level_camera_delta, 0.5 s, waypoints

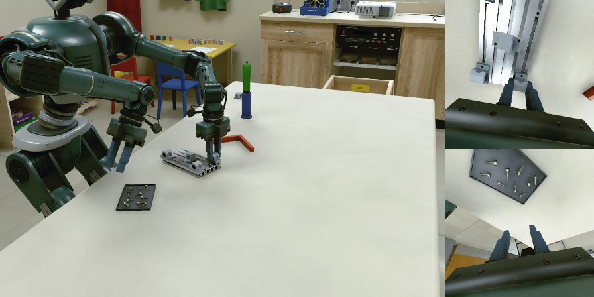R -299 558 1190, -34 87 -36, 73 0 -68, 40. L -36 637 1429, 0 100 0, 69 0 73, 23. Base. Camera 682, 0 39 92, 100 1 0

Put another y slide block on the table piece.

R500501500501500500500 L500504500500500500477 B500500500
